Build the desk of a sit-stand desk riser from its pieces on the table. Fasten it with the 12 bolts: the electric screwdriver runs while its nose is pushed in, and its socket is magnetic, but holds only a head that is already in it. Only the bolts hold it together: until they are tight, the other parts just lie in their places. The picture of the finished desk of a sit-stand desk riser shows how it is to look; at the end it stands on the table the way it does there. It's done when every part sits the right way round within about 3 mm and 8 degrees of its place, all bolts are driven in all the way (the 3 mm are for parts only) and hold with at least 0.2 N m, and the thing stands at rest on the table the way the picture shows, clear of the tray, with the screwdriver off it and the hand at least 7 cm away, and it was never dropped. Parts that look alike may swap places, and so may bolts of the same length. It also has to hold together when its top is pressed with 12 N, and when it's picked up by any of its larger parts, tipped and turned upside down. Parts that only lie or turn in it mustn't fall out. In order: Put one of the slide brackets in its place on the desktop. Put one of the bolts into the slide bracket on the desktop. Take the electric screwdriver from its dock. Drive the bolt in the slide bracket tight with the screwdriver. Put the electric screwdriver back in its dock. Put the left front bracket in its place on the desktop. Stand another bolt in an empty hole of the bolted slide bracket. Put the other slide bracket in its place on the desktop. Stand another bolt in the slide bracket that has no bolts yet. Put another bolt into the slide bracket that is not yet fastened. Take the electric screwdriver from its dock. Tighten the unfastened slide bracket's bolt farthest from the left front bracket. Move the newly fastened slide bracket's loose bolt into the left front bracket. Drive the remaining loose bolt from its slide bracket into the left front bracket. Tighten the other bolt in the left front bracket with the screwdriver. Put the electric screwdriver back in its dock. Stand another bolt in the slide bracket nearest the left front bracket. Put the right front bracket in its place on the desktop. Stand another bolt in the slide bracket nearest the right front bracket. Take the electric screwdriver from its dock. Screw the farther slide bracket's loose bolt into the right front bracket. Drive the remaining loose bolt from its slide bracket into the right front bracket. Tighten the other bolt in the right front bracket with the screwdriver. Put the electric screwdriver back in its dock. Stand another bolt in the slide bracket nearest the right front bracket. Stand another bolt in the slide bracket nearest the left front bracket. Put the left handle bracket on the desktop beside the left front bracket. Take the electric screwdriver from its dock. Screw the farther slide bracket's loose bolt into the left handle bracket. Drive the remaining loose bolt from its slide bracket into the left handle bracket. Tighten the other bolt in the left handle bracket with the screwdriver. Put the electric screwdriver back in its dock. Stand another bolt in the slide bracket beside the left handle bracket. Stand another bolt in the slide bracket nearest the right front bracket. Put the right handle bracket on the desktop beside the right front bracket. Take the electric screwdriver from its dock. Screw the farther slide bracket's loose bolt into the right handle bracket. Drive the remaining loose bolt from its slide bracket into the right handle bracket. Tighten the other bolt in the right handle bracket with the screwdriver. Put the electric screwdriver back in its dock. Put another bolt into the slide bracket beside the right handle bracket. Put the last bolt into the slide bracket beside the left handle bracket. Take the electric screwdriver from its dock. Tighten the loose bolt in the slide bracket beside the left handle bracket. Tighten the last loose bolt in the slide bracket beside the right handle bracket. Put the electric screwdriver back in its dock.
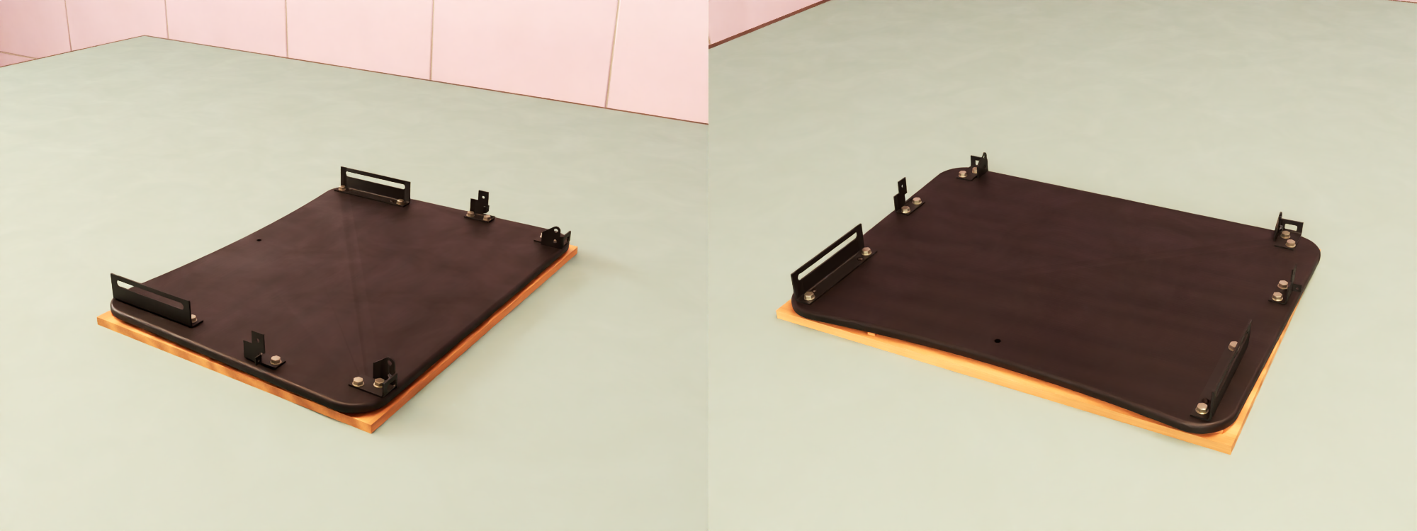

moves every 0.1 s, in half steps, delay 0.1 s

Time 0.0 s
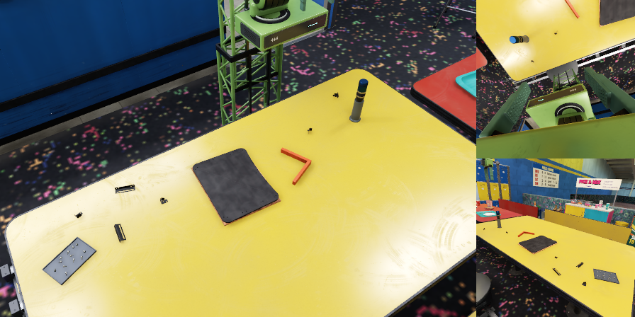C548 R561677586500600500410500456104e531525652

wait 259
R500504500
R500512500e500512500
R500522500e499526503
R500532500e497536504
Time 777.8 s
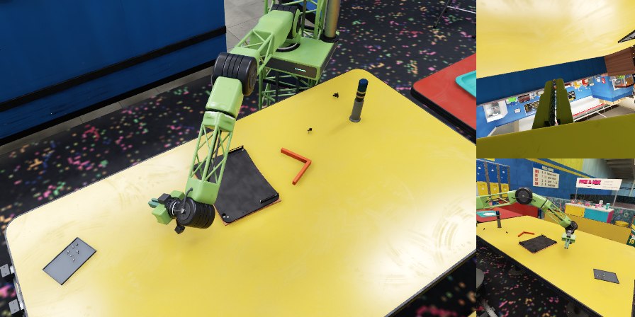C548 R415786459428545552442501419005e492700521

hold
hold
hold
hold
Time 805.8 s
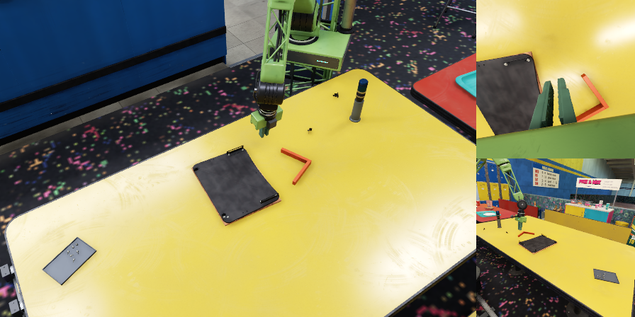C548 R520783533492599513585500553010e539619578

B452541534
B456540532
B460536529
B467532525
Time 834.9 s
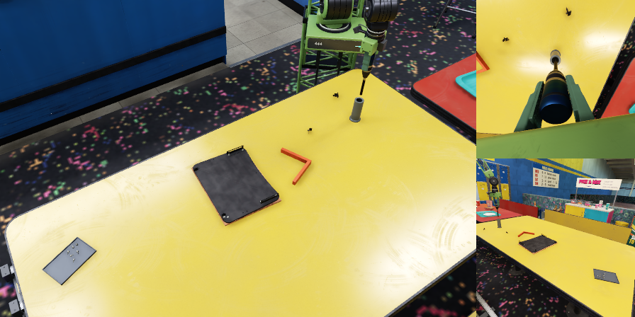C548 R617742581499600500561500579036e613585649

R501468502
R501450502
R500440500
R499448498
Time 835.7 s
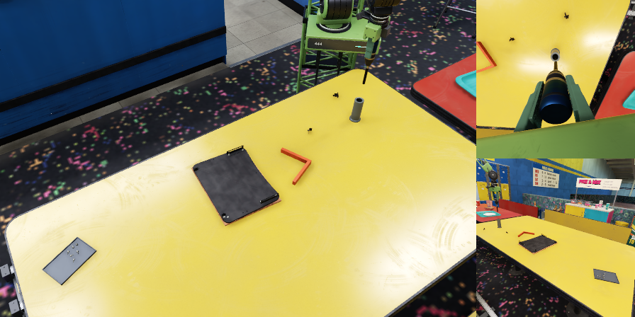C548 R617728581499600500561500580036e613580660

hold
hold
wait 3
B501498498
B507492487
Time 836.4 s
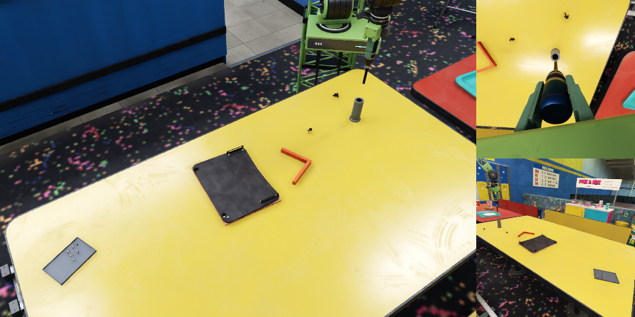C548 R617728581499600500561500580036e613580660

B517482469
B527471452
B534465442
B537465440
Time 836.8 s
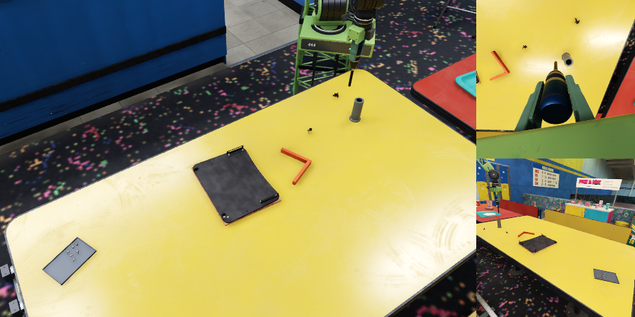C548 R597728576499600500567500574036e599580655

B534471445
B527479457
B516488475
hold
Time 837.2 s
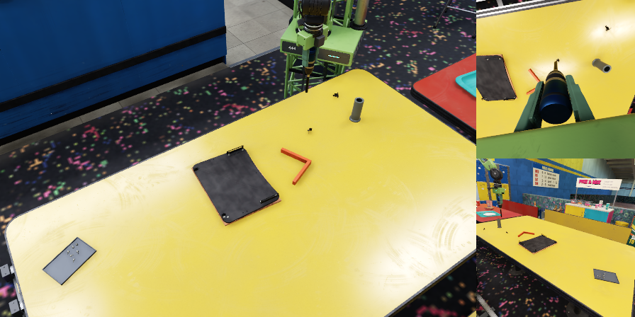C548 R555728569500600501578500562036e570580647

hold
hold
hold
hold
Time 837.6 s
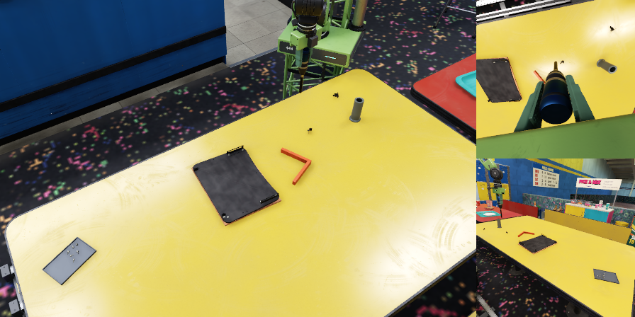C548 R553728569499600500579500561036e569580647

hold
hold
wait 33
R498498496
R495500485500494500500
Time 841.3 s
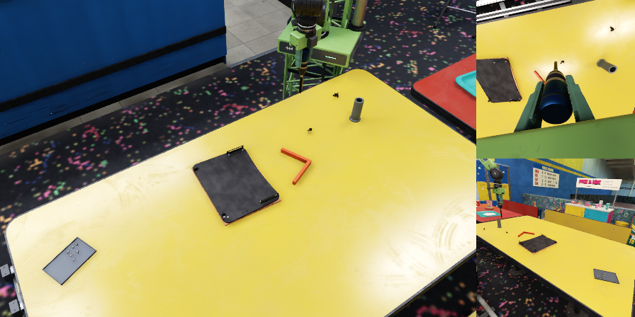C548 R552728569500600500579500561036e568580646

R487504468500488500500
R477508447502480499500
R469512431502474499500
R466516421502470499500
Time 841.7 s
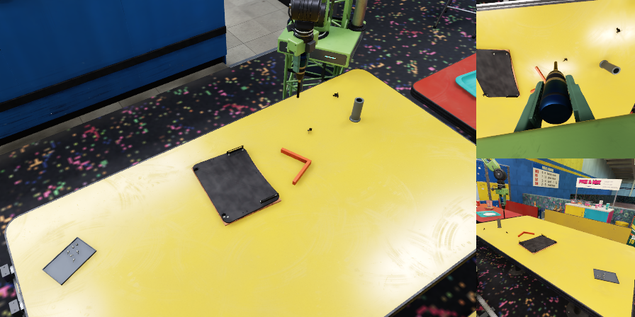C548 R549729560500600501572499570036e566583641

R467516418502468499500
R467516416500466500500
R466518414500466500500
R467520416500468500500
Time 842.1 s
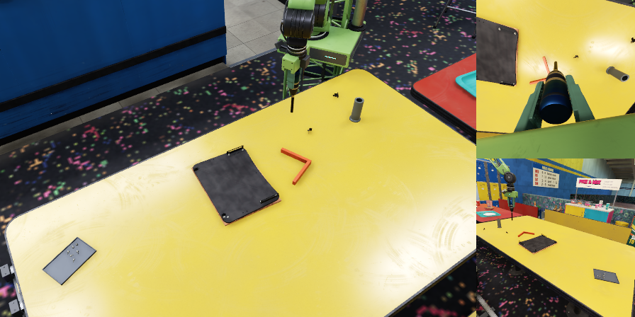C548 R541733543500600503552498585036e561590625

R467522416500468500500
R466524414500466500500
R466524414499466498500
R467526412499466498500
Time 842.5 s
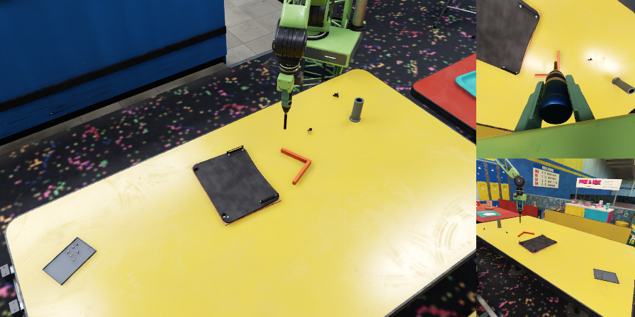C548 R534738524500600504529497596036e556600610

R468526414498466501500
R465530413498468501500
R464530415497468499500
R464530415497466499500
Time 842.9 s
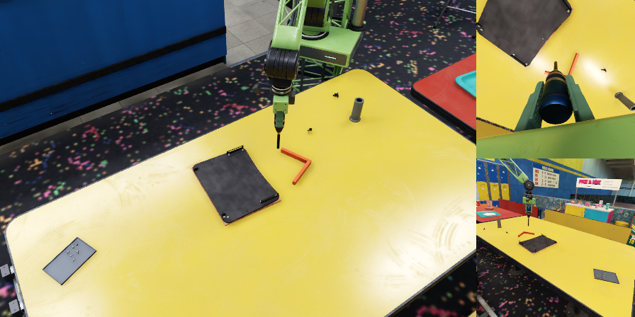C548 R526745505500600503505497600036e551612595

R468530415498466501500
R471532416498468501500
R470534419498468501500
R466534421496468500500
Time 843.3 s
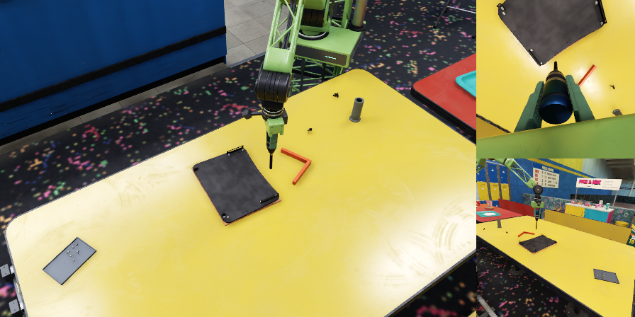C548 R519752487500600502480498598036e546625581

R467534423496468500500
R472530432496472502500
R480526443496478502500
R486522462496486502500
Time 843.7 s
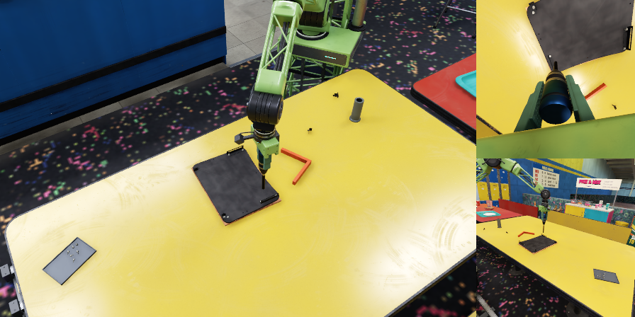C548 R512759472499600500459499591036e541640570

R491518480498492501500
R497508493
hold
hold
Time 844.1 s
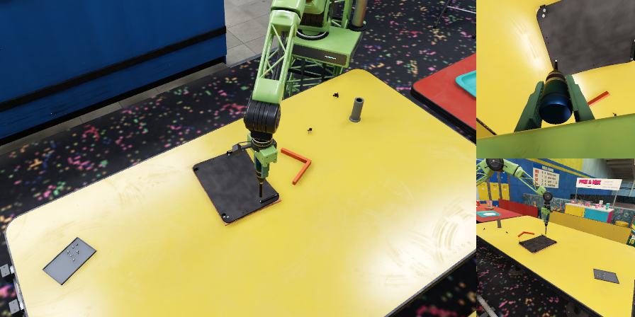C548 R511763468499600499454500589036e540646566

hold
hold
R500498500
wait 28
R501504502
R504508503
R504512503
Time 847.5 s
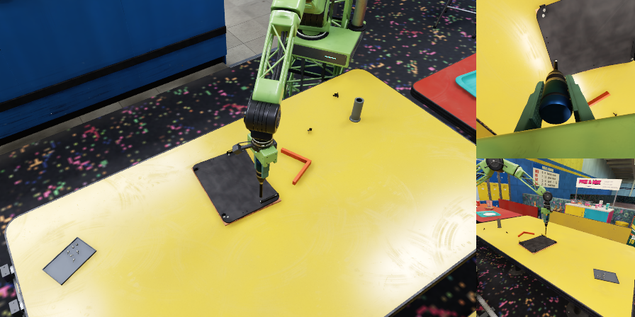C548 R511763468499600499454500589036e540646566

R502512504
R500514504
R499514503
R500514500
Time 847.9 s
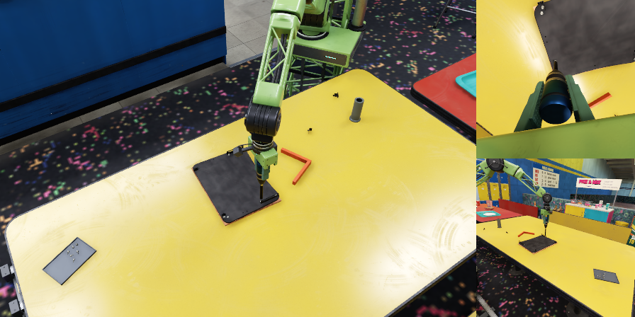C548 R511767469499600499454500589036e540647565

R499514498
hold
R500502500
hold
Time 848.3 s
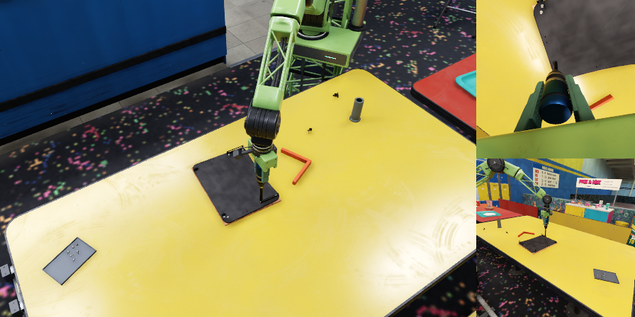C548 R511769468499600499454500589036e540648564

R502500499
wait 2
R501498502
hold
R498498501
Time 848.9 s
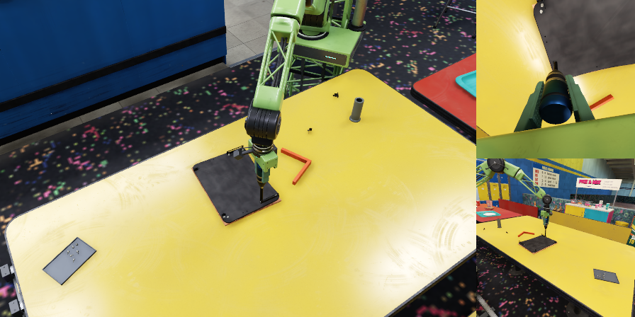C548 R511769468499600499454500589036e540648564

hold
R499498498
hold
R502500499
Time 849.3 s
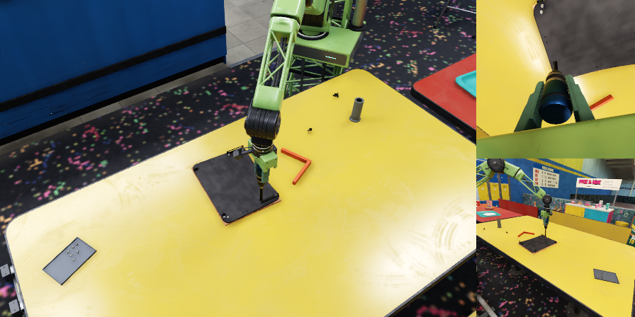C548 R511769468499600499454500589036e540648564

hold
R501498502
hold
hold
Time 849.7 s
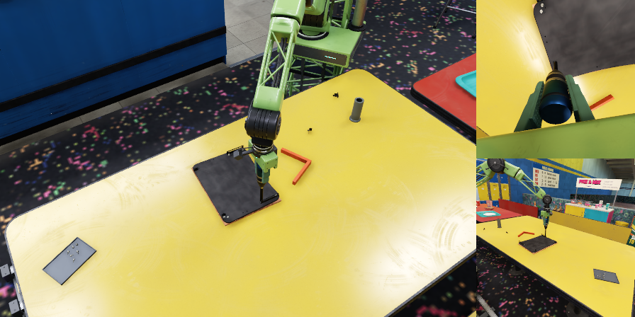C548 R511770468499600499454500589036e540648564

R498500501
hold
R499498498
hold
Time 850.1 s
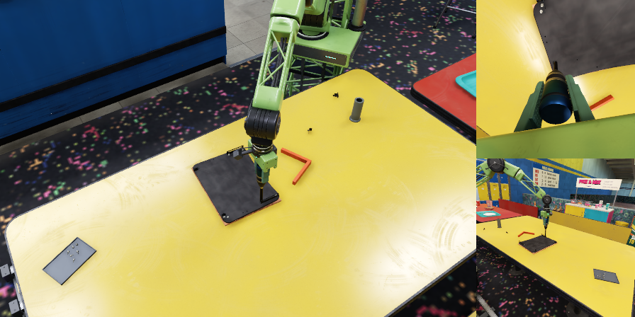C548 R511770468499600499454501589036e539648564

hold
R502500499
R503500501
hold
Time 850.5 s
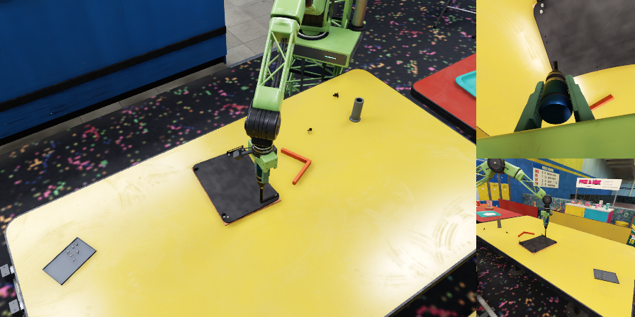C548 R511770468499600499454500589036e540649564

R500500500
hold
hold
hold
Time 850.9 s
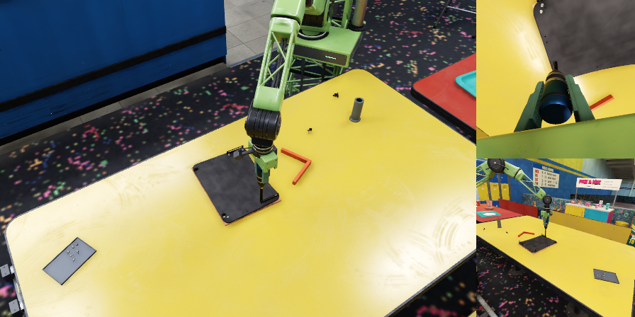C548 R511770468499600499454500589036e540649564

R500502500
hold
hold
hold
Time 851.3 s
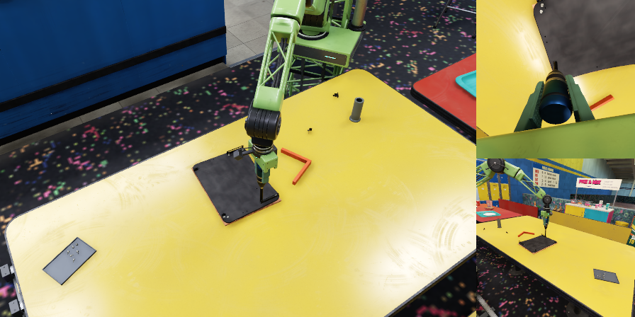C548 R511770468499600499454500589036e540649564

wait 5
R500500500
R498498501
R498498501500506500500
R500498500500520500500
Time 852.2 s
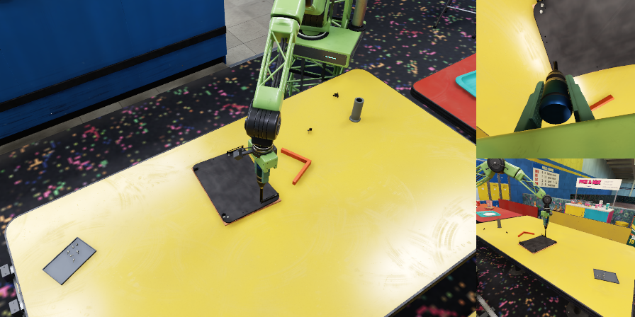C548 R511770468499600499454500589036e540648564

R501498497500532500500
R501498497500538500500
R500498500500538500500
R501498502498538501500
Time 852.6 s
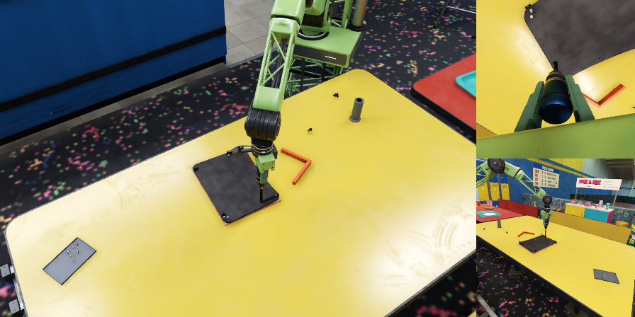C548 R511770468499600500477500597036e540649564

R501498502498538501500
R500498500500538500500
R498498501500538500500
R498498501500538500500
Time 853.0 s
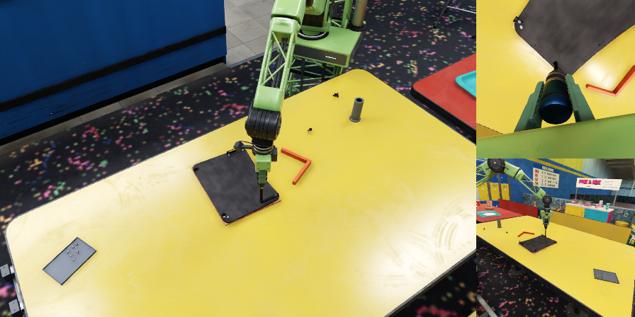C548 R511770468498600500506500600036e540649564

R500496500500536500500
R501498497500536500500
R501498497500538500500
R502498499500538500500
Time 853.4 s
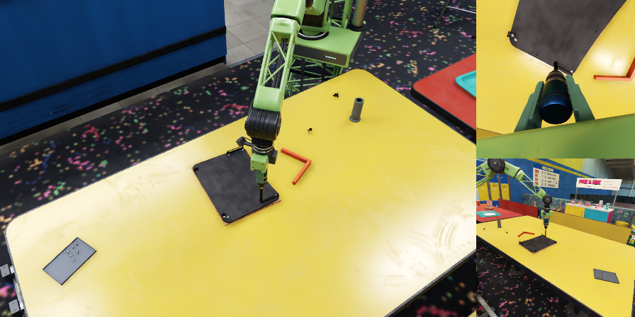C548 R511770468498600500533500594036e540649564

R501498502500538500500
R501498502500538500500
R501498502499526498500
R499500503500496500500
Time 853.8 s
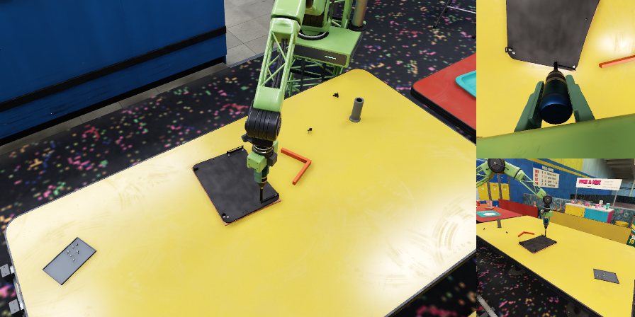C548 R511770468498600501558500581036e540649564

R498500501500472500500
R499498498500462500500
R499498498500462500500
R501498497500462500500
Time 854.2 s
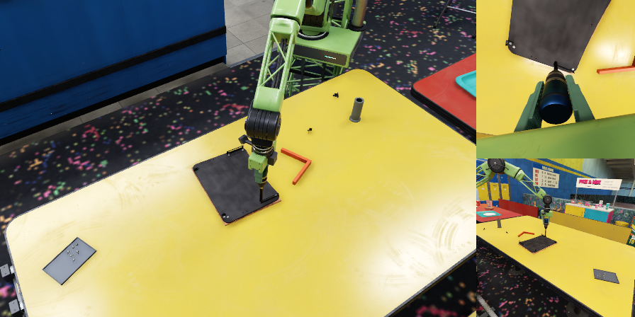C548 R511770468498600501541500591036e540649564

R502500499500462500500
R503500501500462500500
R504500503499462498500
R501500502499462498500
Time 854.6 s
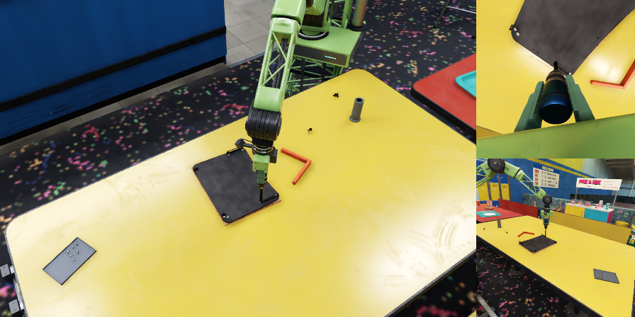C548 R511770468498600500513500599036e540649564

R499500503502462499500
R498498501502462499500
R500500500502462499500
R500500500502462499500
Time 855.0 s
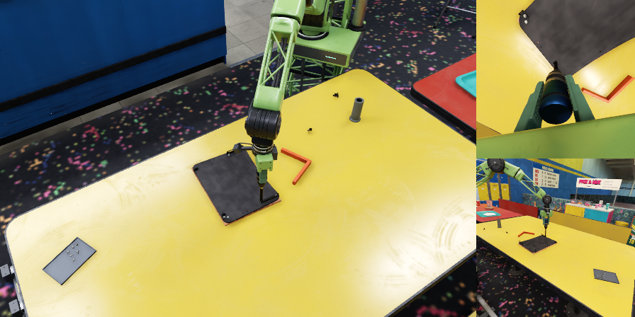C548 R511770468498600499484501599036e540648564

R502500499500462500500
R502500499500462500500
R501500502502470499500
R501500502502484499500
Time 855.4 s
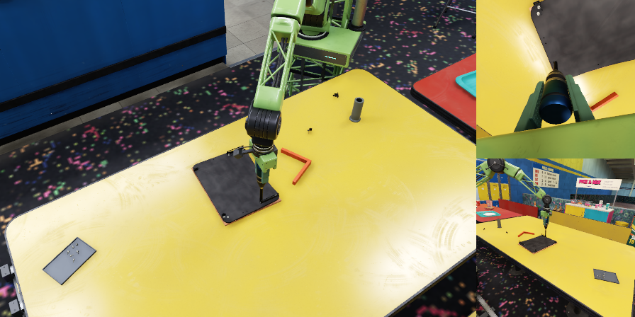C548 R511770468498600499457500590036e540648564

R501502502
hold
hold
hold
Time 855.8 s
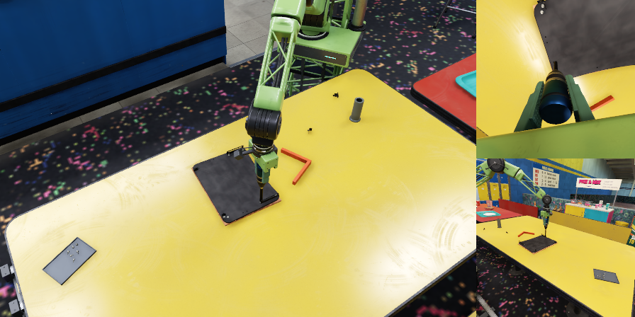C548 R511770468498600499454500589036e540648564

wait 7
R500500500
R498498501
R498496501501510497500
R500496500500526500500
R502498499500536500500
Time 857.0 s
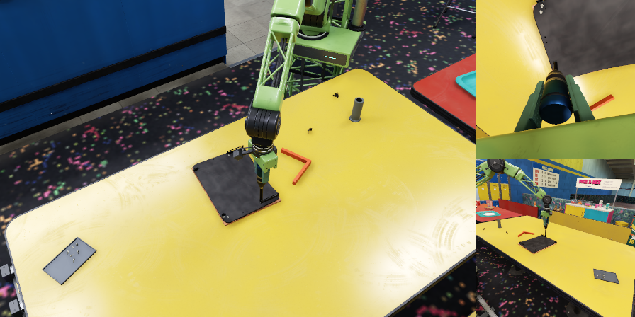C548 R511770468499600499456500590036e539648564

R502498499500538500500
R500498500500538500500
R501498502500536500500
R501498502500536500500
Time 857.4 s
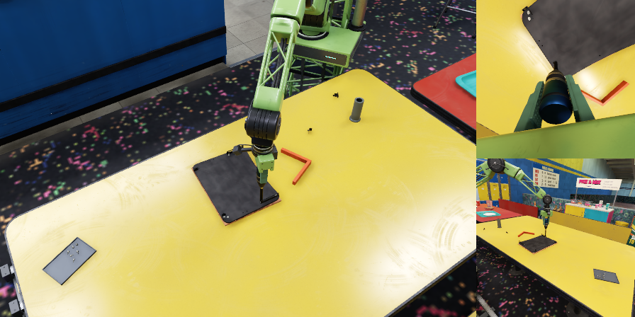C548 R511770468499600500483500598036e540649564

R499498503500538500500
R498498501500538500500
R497498499500538500500
R498498496500538500500
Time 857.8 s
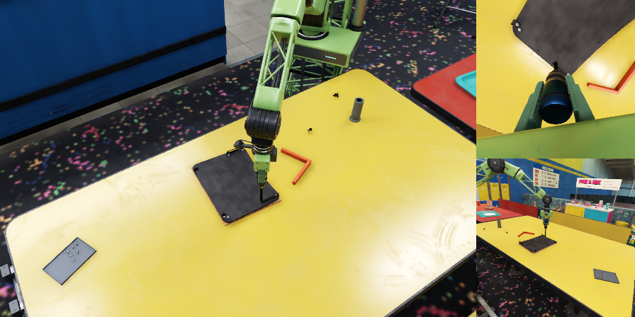C548 R511770468498600500511500599036e540649564

R501498497500538500500
R502498499500538500500
R503500501500538500500
R503500501500538500500
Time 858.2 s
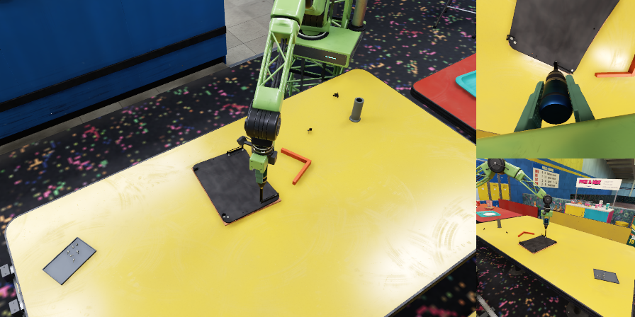C548 R511770468499600501539500592036e540649564

R502498504500536500500
R499498503500518500500
R498498501500488500500
R497500499500468500500
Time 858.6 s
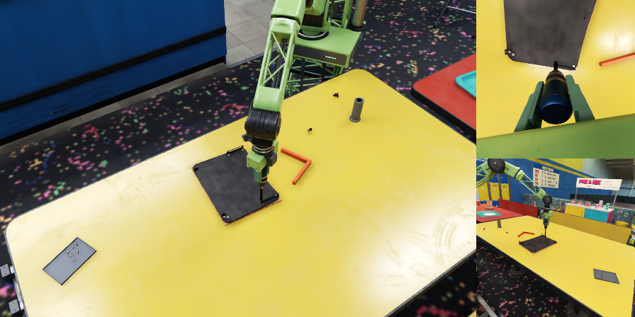C548 R511770468499600501559500581036e540649564

R499498498500462500500
R499498498500460500500
R501500497500462500500
R502500499500462500500
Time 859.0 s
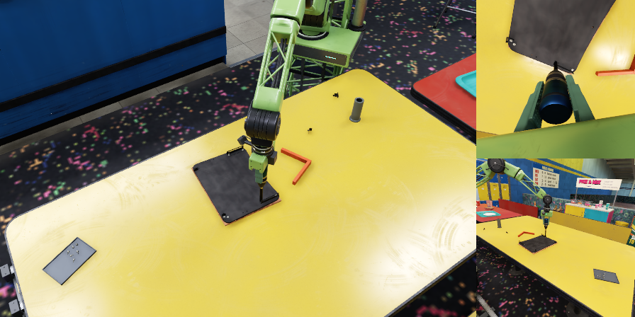C548 R511770468499600501536500593036e539649564

R503498501498462501500
R503498501498462501500
R501498502500462500500
R498498501500462500500
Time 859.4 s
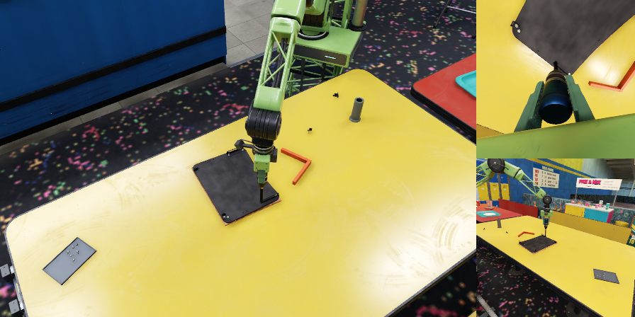C548 R511770468498600500508501600036e540649564

R497498499500462500500
R497498499500462500500
R499498498500462500500
R500498500500464500500
